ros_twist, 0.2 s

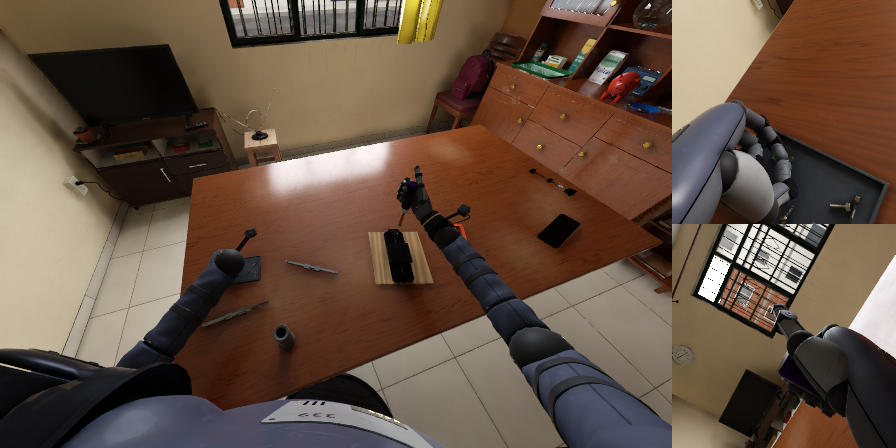R 683 -78 243, 17 96 24, 98 -18 3, 0, tips 64 97 78, 21 41 84, 5 38 79, -11 36 74, -28 42 73. L 449 419 9, 19 -2 -98, -28 -96 -4, 0, tips 18 -41 105, 19 -54 107, 7 -45 63, -10 -43 56, -22 -42 51. Base. Head 9 50. Camera 127 13 695, 63 10 -77, 16 -99 0

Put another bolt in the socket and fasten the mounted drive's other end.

right_twist: {linear: {x: 0.000, y: 0.000, z: 0.000}, angular: {x: 0.00, y: 0.00, z: 0.00}}
right_gripper: {position: 0.000}
right_thumb: {thumb_x: 0.000, thumb_y: 0.000, thumb_z: 0.000}
right_index: {index_x: 0.000, index_y: 0.000, index_z: 0.000}
right_middle: {middle_x: 0.000, middle_y: 0.000, middle_z: 0.000}
right_ring: {ring_x: 0.000, ring_y: 0.000, ring_z: 0.000}
right_little: {little_x: 0.000, little_y: 0.000, little_z: 0.000}
left_twist: {linear: {x: -0.002, y: 0.002, z: 0.012}, angular: {x: 0.00, y: 0.00, z: 0.00}}
left_gripper: {position: 0.000}
left_thumb: {thumb_x: 0.000, thumb_y: 0.000, thumb_z: 0.000}
left_index: {index_x: 0.000, index_y: 0.000, index_z: 0.000}
left_middle: {middle_x: 0.000, middle_y: 0.000, middle_z: 0.000}
left_ring: {ring_x: 0.000, ring_y: 0.000, ring_z: 0.000}
left_little: {little_x: 0.000, little_y: 0.000, little_z: 0.000}
cmd_vel: {linear: {x: 0.000, y: 0.000}, angular: {z: 0.00}}
head: {pan: 0.00, tilt: 0.00}
